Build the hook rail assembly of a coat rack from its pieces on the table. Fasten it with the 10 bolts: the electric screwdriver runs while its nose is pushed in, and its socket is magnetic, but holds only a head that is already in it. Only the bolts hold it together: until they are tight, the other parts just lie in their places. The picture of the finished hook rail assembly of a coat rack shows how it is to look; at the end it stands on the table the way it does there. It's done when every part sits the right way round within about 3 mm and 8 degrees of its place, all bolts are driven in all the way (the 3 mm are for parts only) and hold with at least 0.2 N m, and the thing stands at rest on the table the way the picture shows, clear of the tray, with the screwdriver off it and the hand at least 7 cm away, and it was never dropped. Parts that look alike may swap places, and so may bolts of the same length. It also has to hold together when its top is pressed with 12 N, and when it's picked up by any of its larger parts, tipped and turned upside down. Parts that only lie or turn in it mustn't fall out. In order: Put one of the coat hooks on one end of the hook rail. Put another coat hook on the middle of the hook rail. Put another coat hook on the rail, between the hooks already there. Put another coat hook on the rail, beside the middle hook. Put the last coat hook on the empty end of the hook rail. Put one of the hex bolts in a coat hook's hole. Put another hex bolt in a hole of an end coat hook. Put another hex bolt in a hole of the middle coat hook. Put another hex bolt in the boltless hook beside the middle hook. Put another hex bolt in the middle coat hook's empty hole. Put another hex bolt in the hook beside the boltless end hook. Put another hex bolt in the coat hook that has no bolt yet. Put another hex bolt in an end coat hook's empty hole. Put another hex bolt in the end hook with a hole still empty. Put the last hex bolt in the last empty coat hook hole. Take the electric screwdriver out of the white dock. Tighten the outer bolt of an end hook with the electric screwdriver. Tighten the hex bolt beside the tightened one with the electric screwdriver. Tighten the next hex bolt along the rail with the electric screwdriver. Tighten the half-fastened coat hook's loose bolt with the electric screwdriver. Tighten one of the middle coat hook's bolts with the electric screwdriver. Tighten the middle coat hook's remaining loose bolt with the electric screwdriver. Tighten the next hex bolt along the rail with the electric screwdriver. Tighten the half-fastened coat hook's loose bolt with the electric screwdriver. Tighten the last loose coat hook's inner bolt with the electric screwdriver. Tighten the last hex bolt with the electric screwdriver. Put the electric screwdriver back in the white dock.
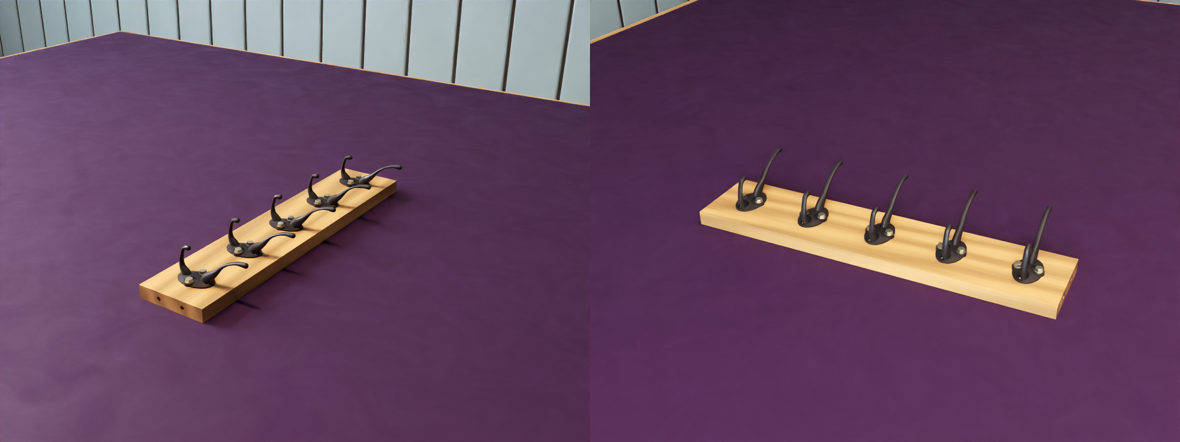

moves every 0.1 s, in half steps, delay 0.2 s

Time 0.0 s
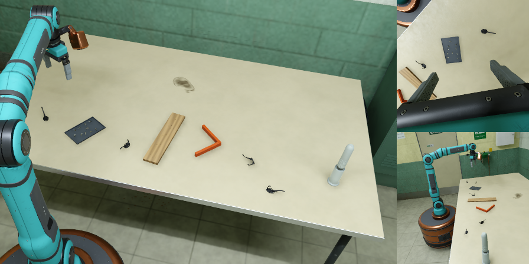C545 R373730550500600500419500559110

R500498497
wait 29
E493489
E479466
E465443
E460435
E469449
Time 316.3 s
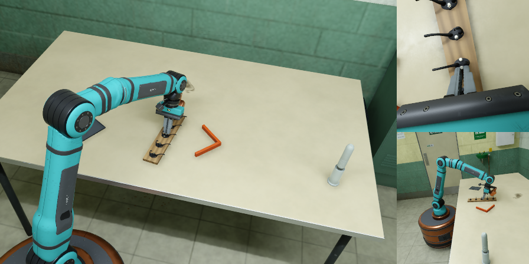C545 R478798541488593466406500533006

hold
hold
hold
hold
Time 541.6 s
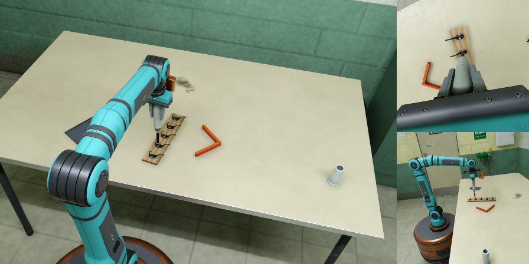C545 R470757520500600500405500532030

R499516498
R499514498
R499512498
R499510498
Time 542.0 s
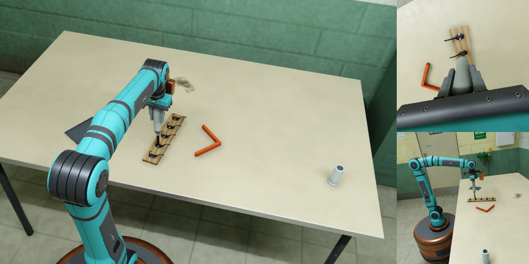C545 R470760520501600500405501532030

R499512498
R499514498
R501516497
R501516497
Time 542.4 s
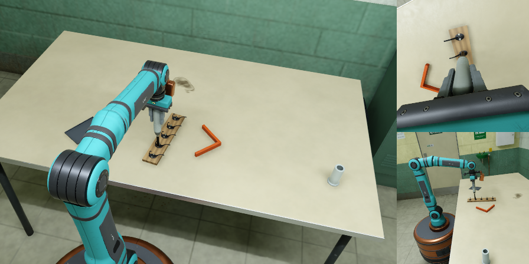C545 R470762520501600500405501532030

R501514497
R501514497
hold
R499514498
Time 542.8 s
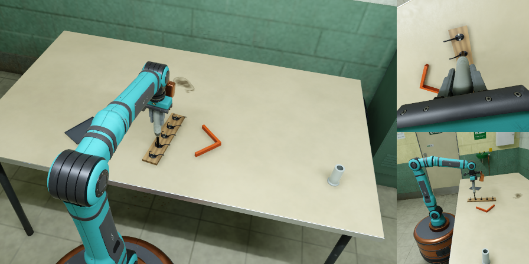C545 R470763520501600500405501532030

R499514498
hold
hold
hold
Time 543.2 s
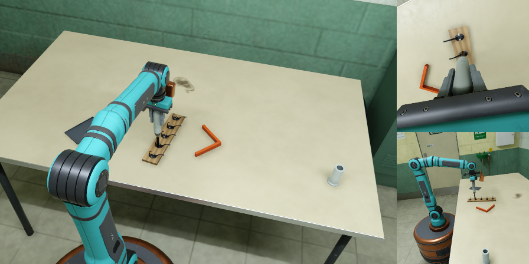C545 R470763520501600500405501532030

hold
hold
hold
hold
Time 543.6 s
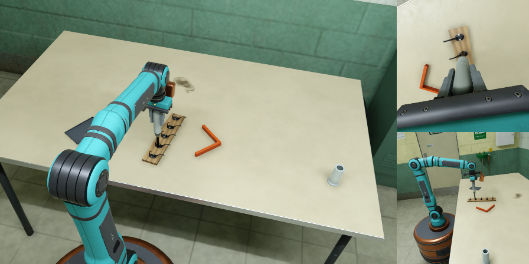C545 R470763520501600500405501532030

hold
hold
hold
hold
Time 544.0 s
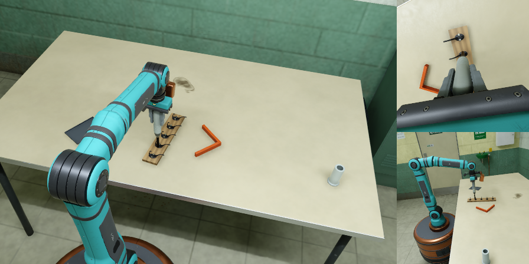C545 R470763520501600500405501532030

hold
hold
hold
hold
